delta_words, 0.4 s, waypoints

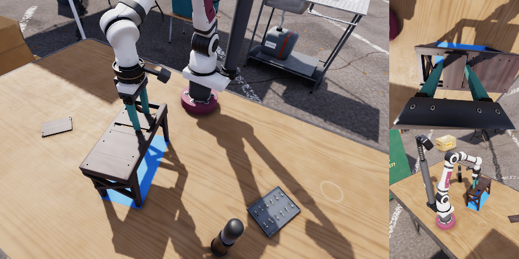R -125 415 391, 3 100 -1, -24 -1 -97, 54. Camera 619, 5 76 65, 100 -7 0

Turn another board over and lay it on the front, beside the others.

R left 3 down 2 away 1 tipaway 0 close 7
